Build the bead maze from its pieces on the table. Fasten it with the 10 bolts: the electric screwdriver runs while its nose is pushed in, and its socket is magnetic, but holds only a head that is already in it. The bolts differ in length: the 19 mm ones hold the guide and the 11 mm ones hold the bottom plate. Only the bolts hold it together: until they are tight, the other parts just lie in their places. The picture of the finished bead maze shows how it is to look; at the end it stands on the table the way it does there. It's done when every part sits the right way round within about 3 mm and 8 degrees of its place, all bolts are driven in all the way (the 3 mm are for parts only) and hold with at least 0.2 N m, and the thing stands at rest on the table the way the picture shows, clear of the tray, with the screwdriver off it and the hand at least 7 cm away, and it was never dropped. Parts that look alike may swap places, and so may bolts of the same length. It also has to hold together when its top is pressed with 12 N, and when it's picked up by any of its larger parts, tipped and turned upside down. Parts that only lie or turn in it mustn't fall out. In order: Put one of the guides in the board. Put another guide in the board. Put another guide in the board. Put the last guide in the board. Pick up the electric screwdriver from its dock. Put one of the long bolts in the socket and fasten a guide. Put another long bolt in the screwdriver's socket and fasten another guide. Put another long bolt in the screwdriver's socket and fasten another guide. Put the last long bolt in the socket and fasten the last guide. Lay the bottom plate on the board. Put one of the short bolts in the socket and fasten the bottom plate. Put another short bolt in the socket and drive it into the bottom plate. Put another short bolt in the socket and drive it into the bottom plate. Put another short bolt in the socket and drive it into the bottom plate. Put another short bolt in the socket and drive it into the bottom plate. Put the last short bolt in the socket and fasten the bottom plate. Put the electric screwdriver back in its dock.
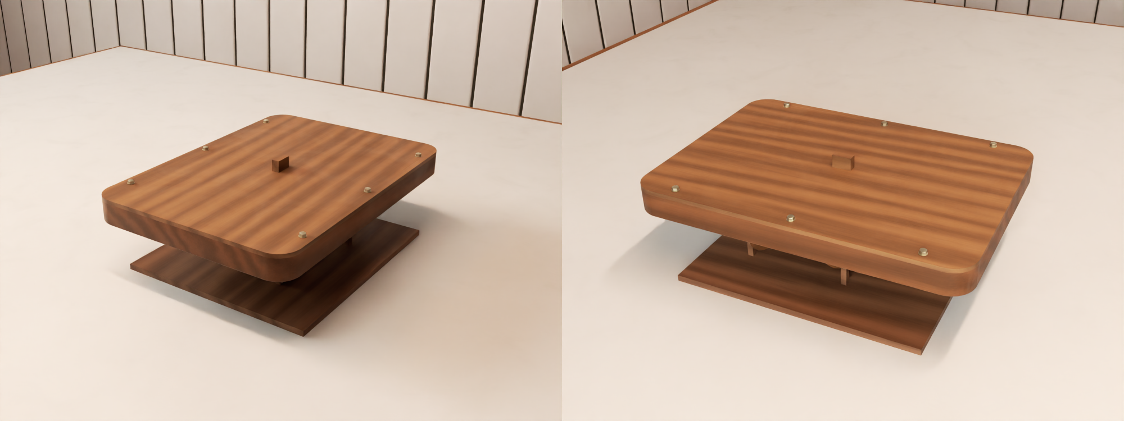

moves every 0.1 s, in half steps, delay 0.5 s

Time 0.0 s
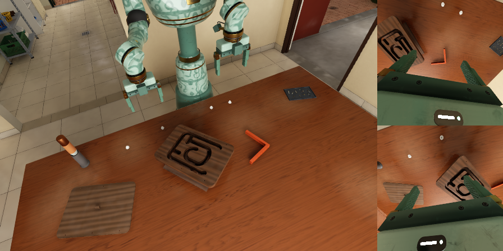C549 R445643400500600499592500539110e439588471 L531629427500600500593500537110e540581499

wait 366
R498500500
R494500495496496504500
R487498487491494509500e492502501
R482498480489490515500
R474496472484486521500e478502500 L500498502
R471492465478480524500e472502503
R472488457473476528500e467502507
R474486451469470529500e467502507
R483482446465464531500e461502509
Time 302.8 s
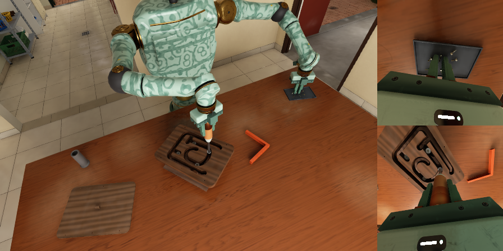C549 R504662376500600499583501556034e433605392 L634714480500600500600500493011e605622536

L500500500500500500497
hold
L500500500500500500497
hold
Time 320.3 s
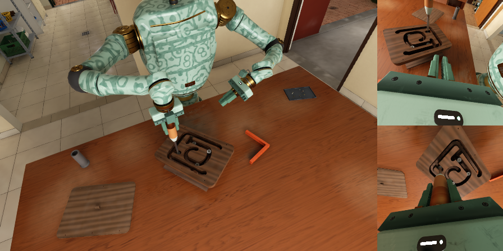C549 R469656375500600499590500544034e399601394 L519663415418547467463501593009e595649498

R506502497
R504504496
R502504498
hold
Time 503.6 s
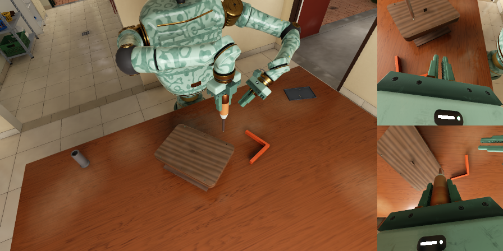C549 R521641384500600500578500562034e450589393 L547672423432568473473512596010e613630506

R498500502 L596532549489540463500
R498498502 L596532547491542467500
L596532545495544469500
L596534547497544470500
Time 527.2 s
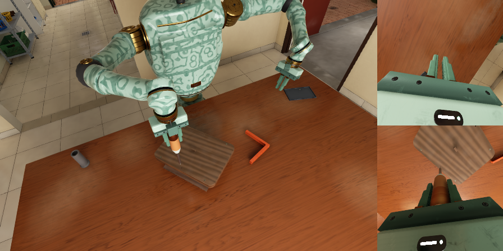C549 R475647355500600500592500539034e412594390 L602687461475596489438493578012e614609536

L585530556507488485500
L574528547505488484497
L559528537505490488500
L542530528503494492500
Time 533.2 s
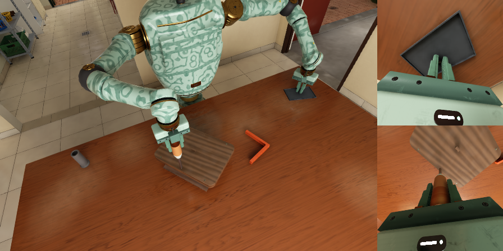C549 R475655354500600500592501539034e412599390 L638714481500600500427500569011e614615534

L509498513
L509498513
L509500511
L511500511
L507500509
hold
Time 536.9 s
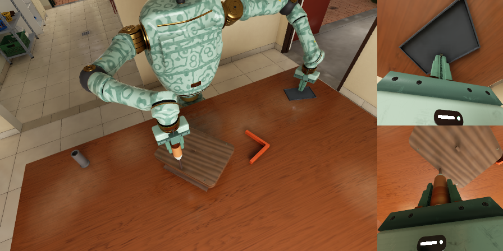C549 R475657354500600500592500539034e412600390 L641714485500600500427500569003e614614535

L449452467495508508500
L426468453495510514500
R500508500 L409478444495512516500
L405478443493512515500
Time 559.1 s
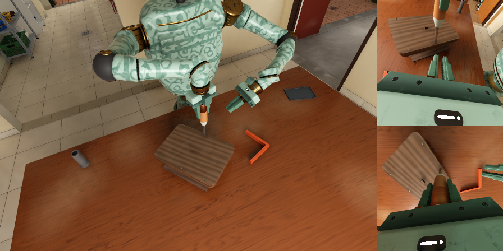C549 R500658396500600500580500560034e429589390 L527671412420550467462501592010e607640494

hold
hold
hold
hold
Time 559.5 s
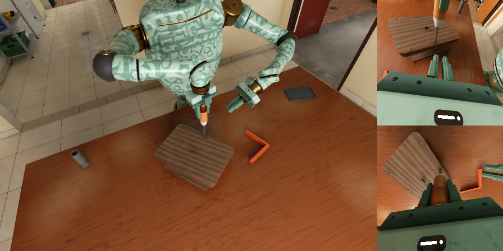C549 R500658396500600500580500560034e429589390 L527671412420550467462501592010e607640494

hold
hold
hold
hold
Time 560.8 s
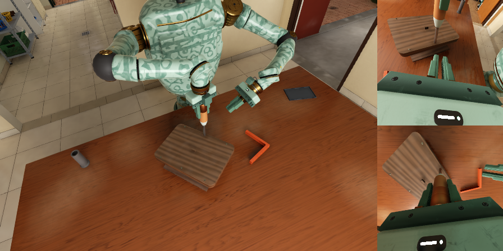C549 R500658396500600500580500560034e429589390 L527671412420550467462501592010e607639494

R450444496498508500500 L584504546486546436500
R421460491500514500500 L588502546482558434500
R400480491502518500500 L588500546482568434500
R392492492502520500500 L592498546485574438500
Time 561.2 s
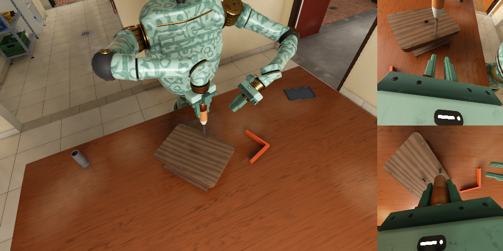C549 R499654395500600500580500560034e428585390 L534672416428563471469509595020e610632495

R388492492500520502500 L594498547493580443500
R386492492500520502500 L592502546498582452500
R386494490500520502500 L587504542500578460500
R388498490500520502500 L573504537503568468500
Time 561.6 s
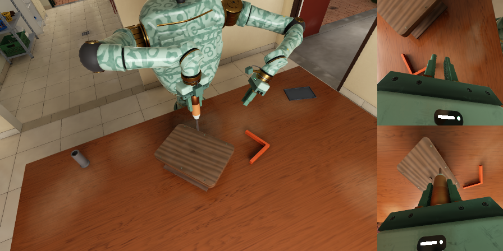C549 R490646394500600499583501556034e418581392 L549673424450584481503524597020e613625497

R390498490500520502500 L559502531504558474500
R390498490500520500500 L544502524504544482500
R389496488500520500500 L533502517503532486500
R388494490502520502500 L517500510503516492500
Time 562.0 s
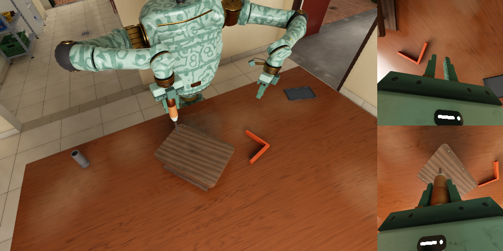C549 R465644392500600499591500542034e390583401 L570673434483598494567516572020e616618502

R390492492502520502500
R388492490500520502500
R389496488500520502500 L500500500500500500500
R389498488500520502500
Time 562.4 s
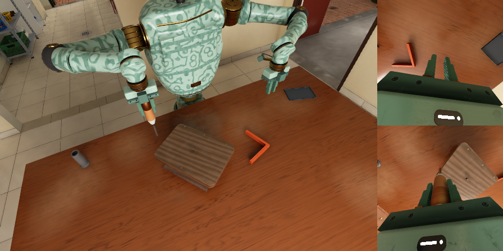C549 R442644389500600499596500528034e371591414 L581673440497600499591503542020e616617505

R389498488500520502500e473556556
R390496490500520502500
R390496492500520500500
R390494490500520500500e486514545
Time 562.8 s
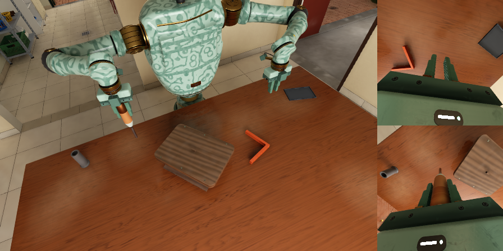C549 R422643387500600499599500516034e361599425 L583673441500600500593500538020e616617505

R390496490500520502500 Le500500500
R392496490500518502500e489490533
R392500490500520502500 L500502502e502506500
R388494492500520502500e492476525
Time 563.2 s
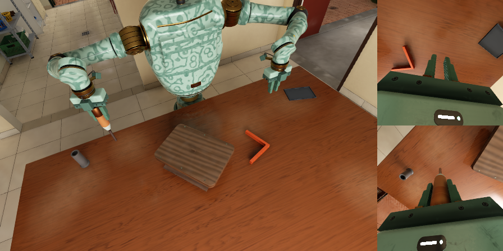C549 R397642384499600499600501501034e354612439 L583673441500600500593500538020e616617505

R388498492500520502500 Le502508500
R400494493498516502500e497484508
R420500497500514502500 Le502508498
R452494500e500492502
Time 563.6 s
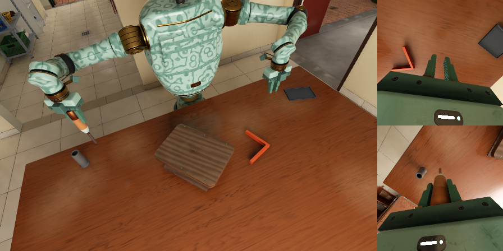C549 R375642381500600500599500487034e352612446 L583673441500600500593500538020e616617505

hold
hold
hold
hold
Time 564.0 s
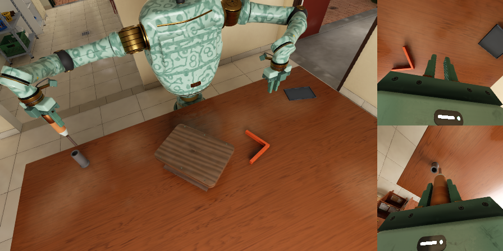C549 R353642379500600499597500474034e352610447 L583673441500600500593500538020e616617505

hold
hold
hold
hold
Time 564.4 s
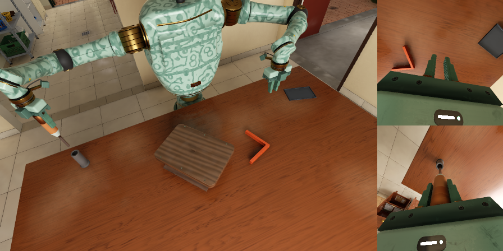C549 R349642379499600500596501472034e352610447 L583673441500600500593500538020e616617505

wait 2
R500504500
R500516500
R498532500
R496544500
R496550500
R498552498
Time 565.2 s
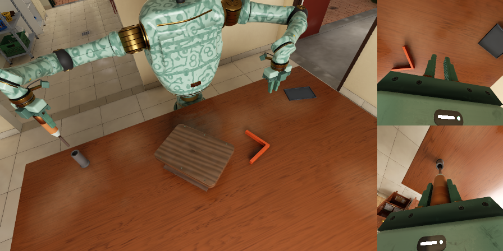C549 R349642379499600500596501472034e352610447 L583673441500600500593500538020e616617505

R500552498
R500552500e499518506
R500552500
R498550500
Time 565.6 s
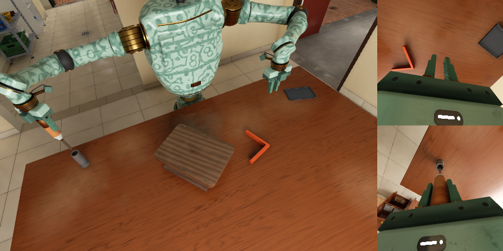C549 R349649379499600500596501472034e352612448 L583673441500600500593500538020e616617505

R500546500
R500548504
R502542504e502514504
R500528502
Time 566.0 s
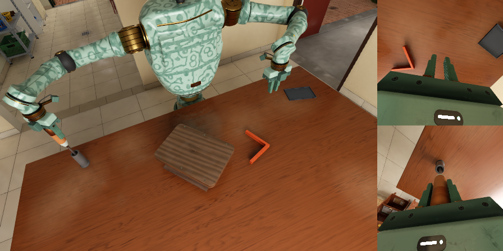C549 R348662379499600500596501472034e352616450 L583673441500600500593500538020e617618505

R500516500
R500512502
R502510502
R502508502
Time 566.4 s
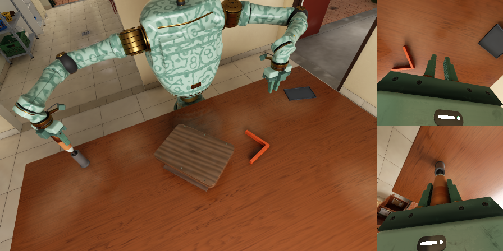C549 R348673378499600500596501472034e352617451 L583673441500600500593500538020e617618505

R502506500
hold
hold
hold
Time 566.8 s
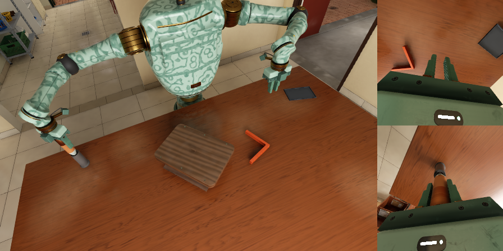C549 R348677379499600500596501472034e352618451 L583673441500600501593500538020e617618505

hold
hold
hold
hold
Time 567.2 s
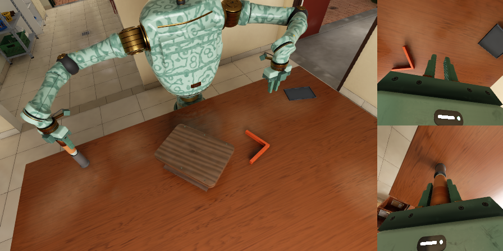C549 R348678379499600501596502472034e352618450 L583673441500600500593500538020e617618505

R500502498498500500526
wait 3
R500496502
R500482502
R500466500
R502450500
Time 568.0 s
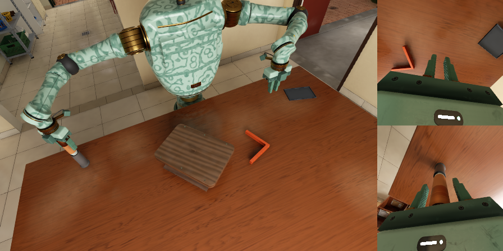C549 R349679379499600500596501472060e352618450 L583673441500600500593500538020e617618505

R502438500
R498432500e500492496
R496432500
R498430500
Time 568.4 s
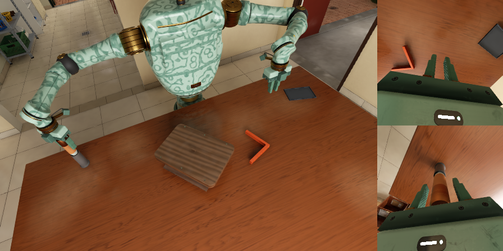C549 R349676379499600500596501472060e352618451 L583673441500600500593500538020e617618505

R502432502
R502442502
R500456502
R500476502
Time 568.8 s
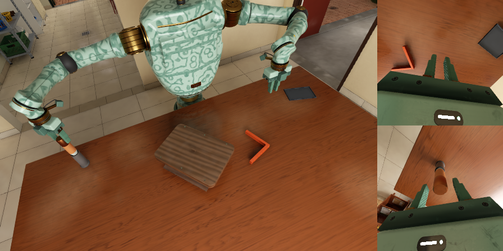C549 R348662379499600499596501472060e352615450 L583673441500600500593500538020e616617505

R500490500
hold
hold
hold
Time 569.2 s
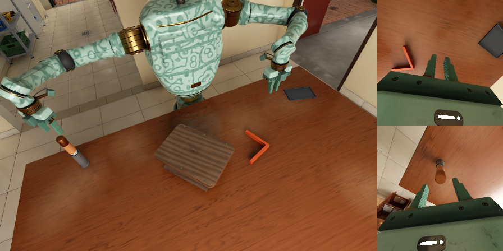C549 R349649379499600499596501472060e352612449 L583673441500600500593500538020e616617505

hold
hold
hold
hold
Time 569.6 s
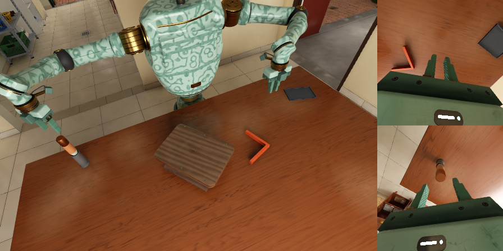C549 R349648379499600500596501472060e352611448 L583673441500600500593500538020e616617505

hold
hold
hold
hold
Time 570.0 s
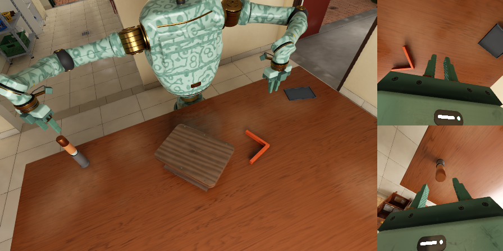C549 R349648379499600500596501472060e352611448 L583673441500600500593500538020e616617505

hold
hold
hold
hold
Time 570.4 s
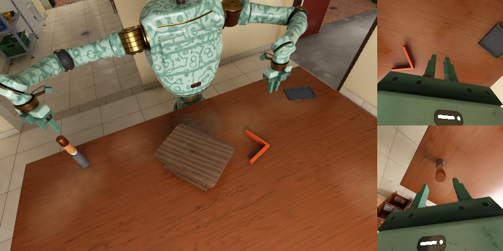C549 R349648379499600500596501472060e352611448 L583673441500600500593500538020e616617505

done
